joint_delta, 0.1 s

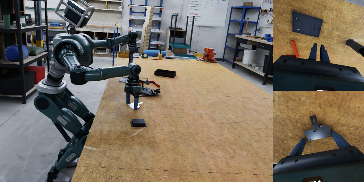R joints 63 67 -61 97 -99 95 2, 450 -391 14, 0 1 -100, 42 -91 -1, 92. L joints 87 56 -68 105 -86 109 -130, 439 270 142, 0 0 -100, 0 100 0, 12. Torso joints 238. Base. Camera 420 -1716 511, 4 95 -30, 100 -2 6

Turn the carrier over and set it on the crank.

R495500498499498494499500 L500499500500500500500500 B500500500
